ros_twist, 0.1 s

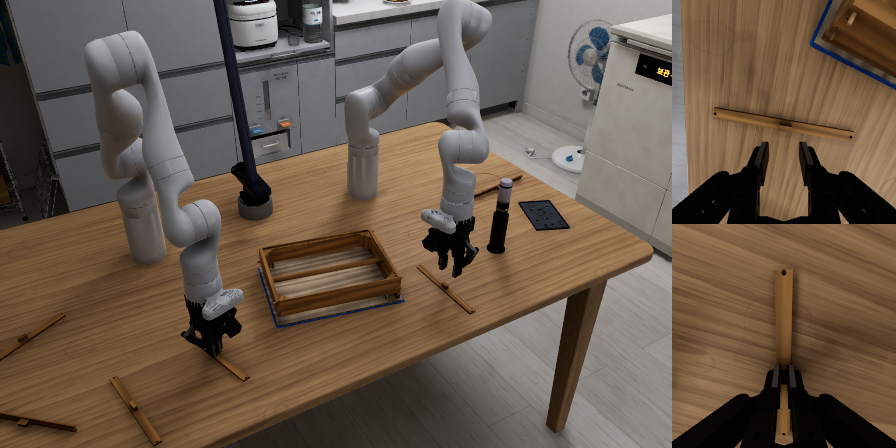R 502 -300 32, 0 1 -100, 32 -95 -1, 7. L 561 274 72, 0 0 -100, -98 -20 0, 34. Camera 1466 -515 955, -74 39 -55, 48 88 -1

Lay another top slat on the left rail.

right_twist: {linear: {x: 0.000, y: 0.001, z: 0.000}, angular: {x: 0.00, y: 0.00, z: 0.00}}
right_gripper: {position: 0.000}
left_twist: {linear: {x: -0.005, y: -0.009, z: 0.004}, angular: {x: -0.01, y: 0.02, z: 1.07}}
left_gripper: {position: 0.034}
